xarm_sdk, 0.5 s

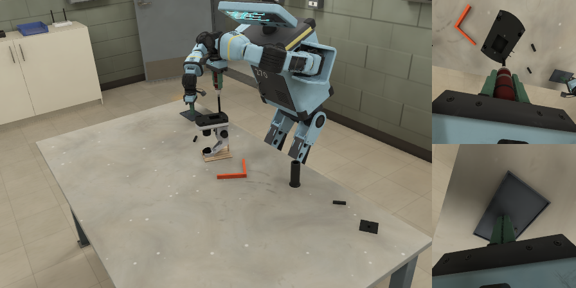R 342 -422 15, 0 0 -100, 69 72 0, 2. L 441 38 345, 0 0 -100, 0 -100 0, 31. Base. Camera 1374 1518 983, -46 -75 -48, -83 55 -6
right.set_servo_cartesian([342.2, -422.3, 15.1, 179.9, 0.2, 136.2])
right.set_gripper_position(15)
left.set_servo_cartesian([441.1, 38.0, 344.7, -180.0, 0.1, 0.0])
left.set_gripper_position(241)
base.move(0.0, 0.0, 0.0)

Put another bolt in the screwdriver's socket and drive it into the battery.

right.set_servo_cartesian([342.0, -422.4, 15.2, 179.8, 0.3, 136.2])
right.set_gripper_position(26)
left.set_servo_cartesian([441.4, 38.0, 334.2, -180.0, 0.2, 0.0])
left.set_gripper_position(164)
base.move(0.0, 0.1, 0.0)
